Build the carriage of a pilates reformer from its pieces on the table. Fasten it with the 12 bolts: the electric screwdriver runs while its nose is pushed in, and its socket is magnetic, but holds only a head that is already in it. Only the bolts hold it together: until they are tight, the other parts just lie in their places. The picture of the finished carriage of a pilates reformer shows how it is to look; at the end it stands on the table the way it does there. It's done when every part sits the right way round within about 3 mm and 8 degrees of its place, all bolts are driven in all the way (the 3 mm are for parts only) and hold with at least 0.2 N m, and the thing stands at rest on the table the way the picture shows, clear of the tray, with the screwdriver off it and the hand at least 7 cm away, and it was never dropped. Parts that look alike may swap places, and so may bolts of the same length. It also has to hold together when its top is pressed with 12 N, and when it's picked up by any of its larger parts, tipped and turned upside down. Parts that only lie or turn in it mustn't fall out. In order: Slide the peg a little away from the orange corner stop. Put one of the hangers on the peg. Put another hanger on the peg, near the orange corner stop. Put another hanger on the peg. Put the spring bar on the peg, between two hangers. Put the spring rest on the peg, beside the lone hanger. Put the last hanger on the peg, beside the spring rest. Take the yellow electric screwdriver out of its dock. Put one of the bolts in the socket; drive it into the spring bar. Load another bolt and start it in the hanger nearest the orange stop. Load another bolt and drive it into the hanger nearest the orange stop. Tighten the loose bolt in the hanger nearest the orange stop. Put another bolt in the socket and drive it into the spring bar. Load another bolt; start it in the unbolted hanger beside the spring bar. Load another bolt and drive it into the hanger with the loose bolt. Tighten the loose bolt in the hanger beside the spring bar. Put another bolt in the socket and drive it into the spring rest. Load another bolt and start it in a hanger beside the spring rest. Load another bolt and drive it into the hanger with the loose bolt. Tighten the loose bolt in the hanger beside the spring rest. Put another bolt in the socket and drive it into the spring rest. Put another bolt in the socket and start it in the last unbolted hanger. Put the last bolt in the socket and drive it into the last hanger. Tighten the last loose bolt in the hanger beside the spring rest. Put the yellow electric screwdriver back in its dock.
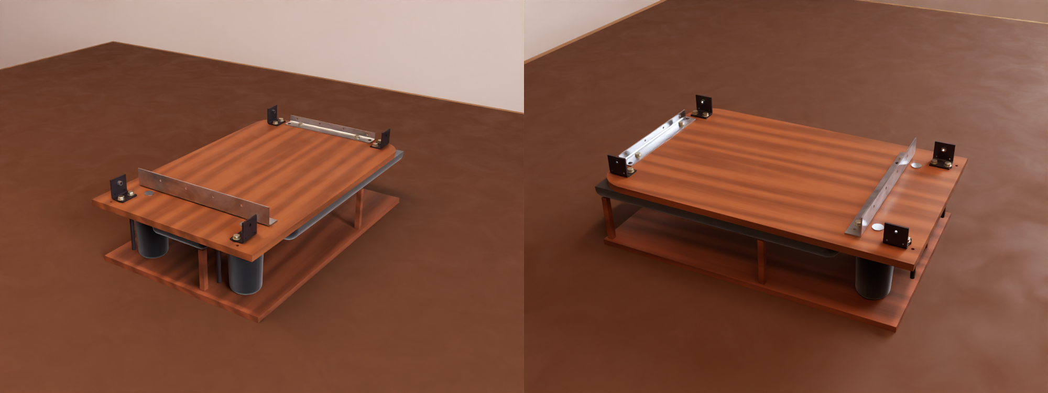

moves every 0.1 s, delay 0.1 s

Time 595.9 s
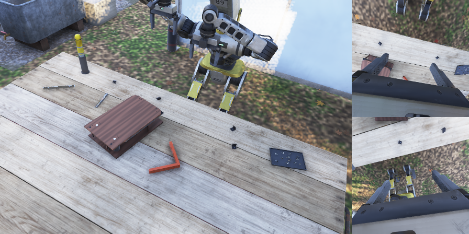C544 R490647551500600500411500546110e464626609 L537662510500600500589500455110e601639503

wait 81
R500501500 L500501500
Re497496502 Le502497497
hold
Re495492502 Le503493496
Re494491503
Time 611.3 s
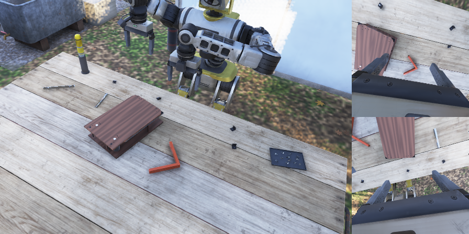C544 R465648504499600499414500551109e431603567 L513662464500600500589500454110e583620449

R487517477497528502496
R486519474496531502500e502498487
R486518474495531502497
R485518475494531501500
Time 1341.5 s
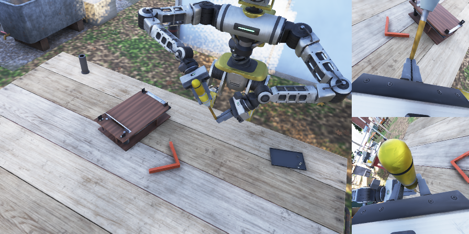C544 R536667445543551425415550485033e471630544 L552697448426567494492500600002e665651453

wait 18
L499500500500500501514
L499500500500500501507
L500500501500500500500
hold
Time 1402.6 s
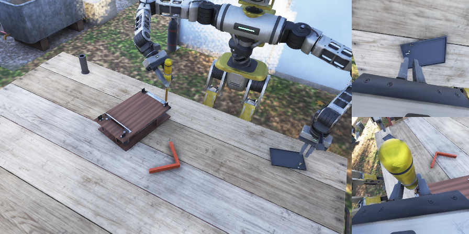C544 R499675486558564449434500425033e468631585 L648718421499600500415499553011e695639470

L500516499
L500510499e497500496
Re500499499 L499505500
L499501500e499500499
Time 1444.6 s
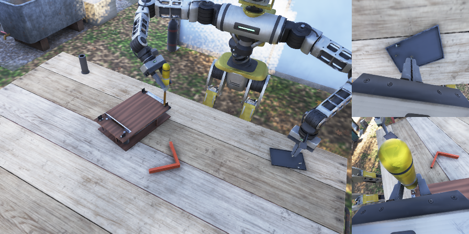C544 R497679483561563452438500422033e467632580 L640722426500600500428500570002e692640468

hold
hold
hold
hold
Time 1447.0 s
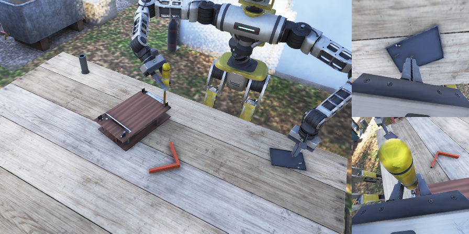C544 R497679483561564452438500421033e467632580 L640722426500600500428500570002e692640468

hold
R500500500
R500501500
R500502500
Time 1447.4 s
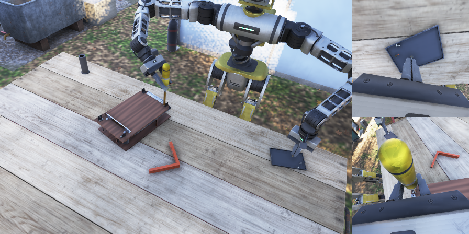C544 R497679483561564452438500421033e467632580 L640722426500600500428500570002e692640468

hold
hold
hold
R500502500
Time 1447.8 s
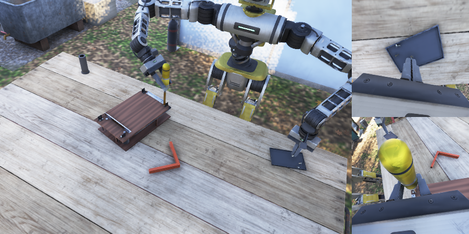C544 R497679483561564452438500422033e467632580 L640722426500600500428500570002e692640468

hold
hold
hold
hold
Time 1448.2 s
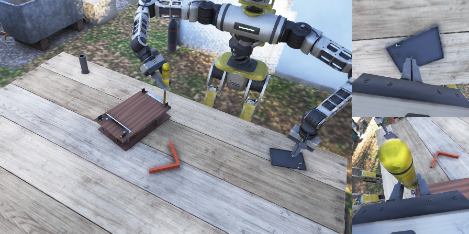C544 R497679483561564452438500421033e467632580 L640722426500600500428500570002e692640468

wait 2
R500501500
R499500500
R499499500
hold
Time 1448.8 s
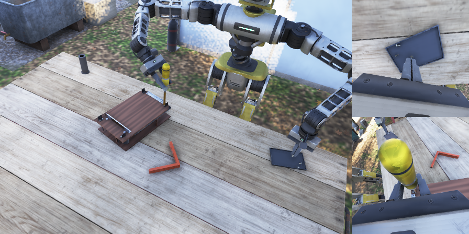C544 R497679483561564452438500421033e467632580 L640722426500600500428500570002e692640468

R500500500
hold
R500501501
hold
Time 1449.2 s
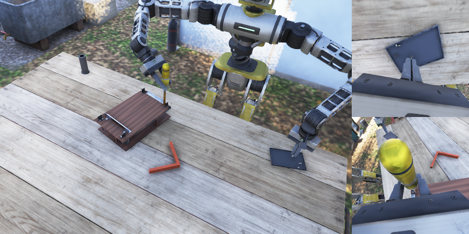C544 R497679483561563452438500421033e467632580 L640722426500600500428500570002e692640468

hold
hold
hold
hold
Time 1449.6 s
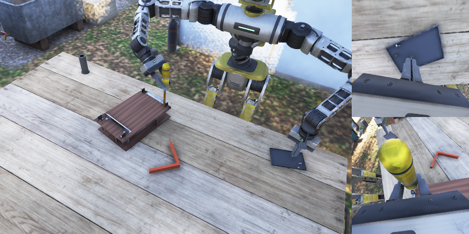C544 R497679483561563452438500421033e467632580 L640722426500600500428500570002e692640468

hold
R500502500
hold
hold
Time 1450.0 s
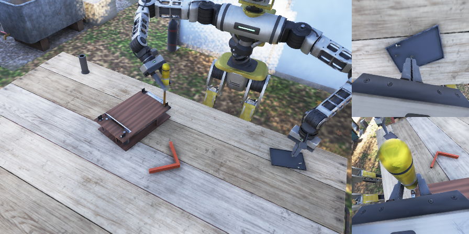C544 R497679483561563452438500422033e467632580 L640722426500600500428500570002e692640468

hold
hold
hold
hold
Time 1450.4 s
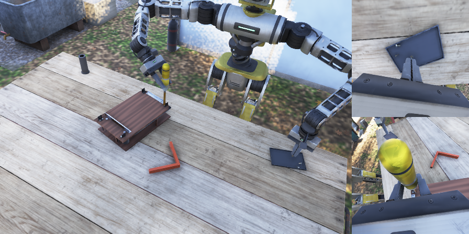C544 R497679483561563452438500422033e467632580 L640722426500600500428500570002e692640468

hold
hold
hold
hold
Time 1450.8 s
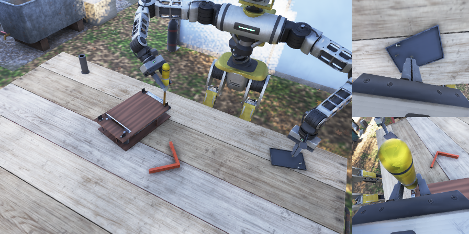C544 R497679483561563452438500421033e467632580 L640722426500600500428500570002e692640468

R500503501
R501505501
R501507500
R501507500
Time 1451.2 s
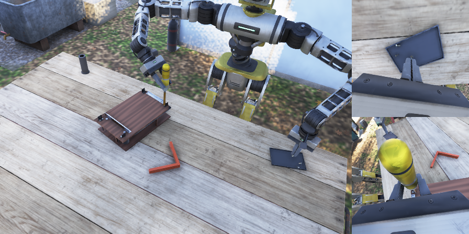C544 R497680483560563452438500422033e467633580 L640722426500600500428500570002e692639468

hold
R500504500
R500504500
hold
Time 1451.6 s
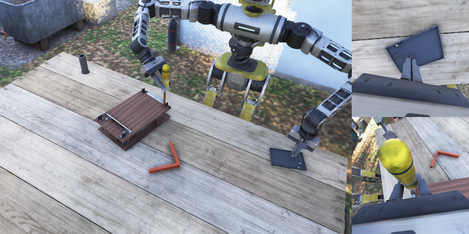C544 R497681483561563452438500422033e467633580 L640722426500600500428500570002e692640468

R502504500
hold
R501504500
hold
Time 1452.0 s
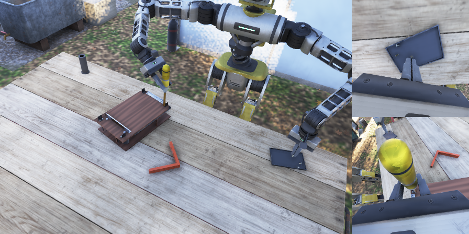C544 R497681483560564452438500422033e467633580 L640722426500600500428500570002e692640468

hold
hold
hold
hold
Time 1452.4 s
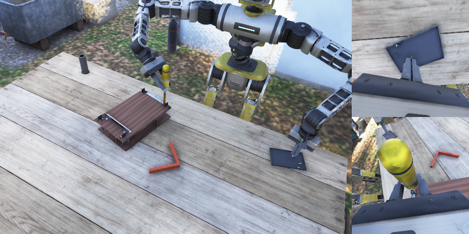C544 R497681483560564452438500422033e467633580 L640722426500600500428500570002e692640468

hold
hold
R501504499
hold
